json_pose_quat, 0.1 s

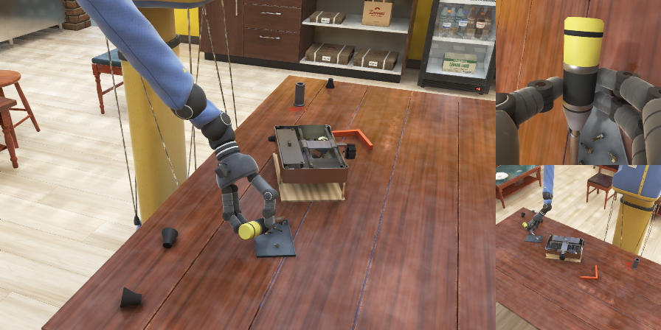R 577 -756 83, 58 -40 -71, -80 -9 -60, 31, tips 0 -26 177, 15 27 178, -15 27 178. Base. Camera 869 -1639 757, -30 82 -48, 94 35 1
{"arm": {"position": [0.577, -0.756, 0.083], "rotation": [0.077, -0.636, 0.671, -0.373], "gripper": 0.031, "thumb": [0.000, -0.026, 0.177], "index": [0.015, 0.027, 0.178], "middle": [-0.015, 0.027, 0.178]}, "base": [0.000, 0.000, 0.000]}

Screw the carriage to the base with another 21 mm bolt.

{"arm": {"position": [0.561, -0.758, 0.081], "rotation": [0.059, -0.607, 0.698, -0.374], "gripper": 0.016, "thumb": [0.000, -0.006, 0.169], "index": [0.015, 0.010, 0.172], "middle": [-0.015, 0.010, 0.172]}}
